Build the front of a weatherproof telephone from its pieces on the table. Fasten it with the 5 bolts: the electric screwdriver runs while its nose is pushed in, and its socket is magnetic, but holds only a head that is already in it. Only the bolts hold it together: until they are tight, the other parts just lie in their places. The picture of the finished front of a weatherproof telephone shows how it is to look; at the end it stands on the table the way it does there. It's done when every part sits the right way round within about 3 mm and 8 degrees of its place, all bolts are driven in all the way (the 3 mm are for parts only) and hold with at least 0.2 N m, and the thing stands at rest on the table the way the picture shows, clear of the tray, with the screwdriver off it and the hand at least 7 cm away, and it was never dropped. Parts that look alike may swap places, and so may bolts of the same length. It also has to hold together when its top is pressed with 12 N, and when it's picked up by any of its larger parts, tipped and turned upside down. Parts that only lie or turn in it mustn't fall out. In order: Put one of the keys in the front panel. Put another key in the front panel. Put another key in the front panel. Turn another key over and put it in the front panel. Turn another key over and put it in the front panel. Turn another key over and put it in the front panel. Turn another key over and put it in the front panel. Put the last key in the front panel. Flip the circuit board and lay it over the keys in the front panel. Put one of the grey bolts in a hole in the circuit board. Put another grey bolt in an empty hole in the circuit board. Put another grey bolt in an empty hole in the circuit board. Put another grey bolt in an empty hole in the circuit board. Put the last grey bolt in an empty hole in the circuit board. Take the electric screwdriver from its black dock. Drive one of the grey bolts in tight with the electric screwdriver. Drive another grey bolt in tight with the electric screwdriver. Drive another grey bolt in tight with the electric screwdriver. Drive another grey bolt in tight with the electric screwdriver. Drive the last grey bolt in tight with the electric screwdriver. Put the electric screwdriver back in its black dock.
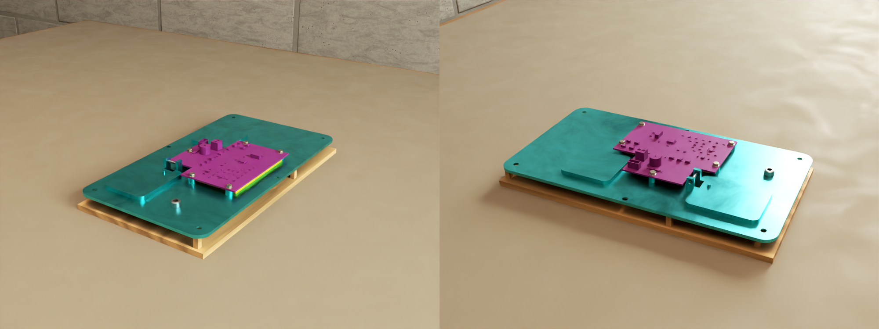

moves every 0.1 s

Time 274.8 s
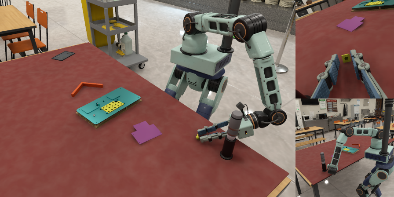C534 R557661422406534497496500600029e594563460

R500500500500500501500
hold
hold
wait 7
R499501500
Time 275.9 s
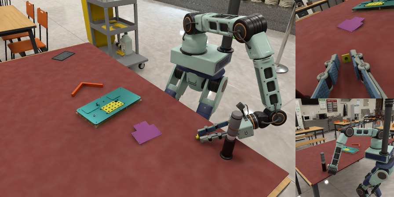C534 R557661421406534497496500600029e594564460

R496503500
R495504501500499500500
R496504501
hold
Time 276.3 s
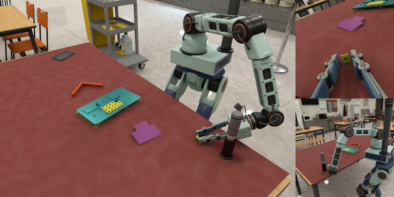C534 R555662422406533496495500600029e594564460

R499501500
R500500500500500500484
Re496500498
hold
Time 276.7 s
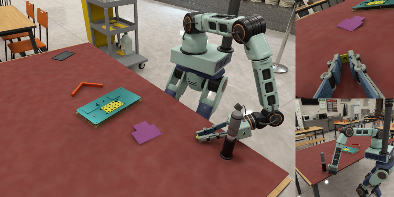C534 R555662422406533496495500600019e593564460

hold
hold
R500500500500500500494
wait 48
R499497501
R498486501499501499500
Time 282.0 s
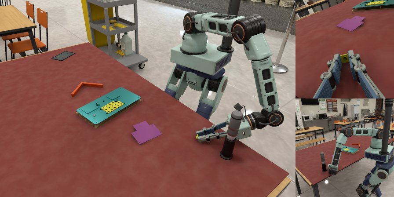C534 R555662422406533496495500600018e593564459

R495476502497502498500
R489474507494505496500
R483478512491508495500
R480487514489510493500
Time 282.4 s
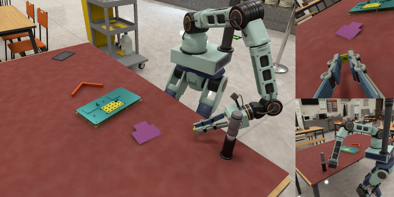C534 R550652425408538498502509600018e588550462

R479494514488510492500
R478497514487510493500
R477497515487511493500
R477497515488510492500
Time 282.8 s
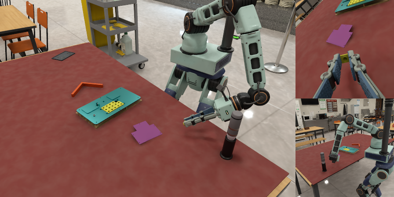C534 R541650431413549503519527594018e579539464

R476498515488510492500
R477498515488510492500
R478498516488510492500
R478498516488510492500
